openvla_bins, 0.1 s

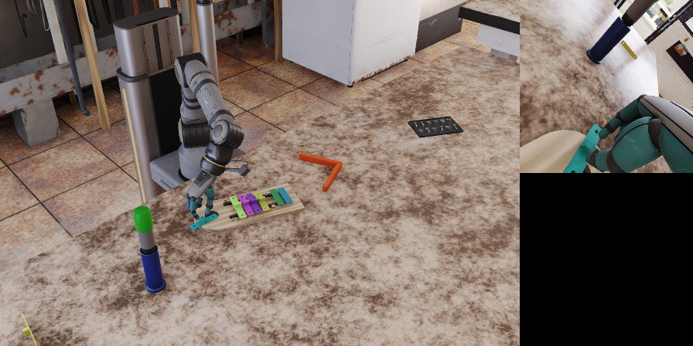R -148 103 1464, 3 81 58, -79 38 -49, 10, tips 13 24 104, 13 55 105, 5 37 62. Base. Camera 967, -3 -82 -58

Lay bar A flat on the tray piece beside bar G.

128 129 129 128 128 128 31 128 128 128 128 128 128 128 128 128 128 128 128
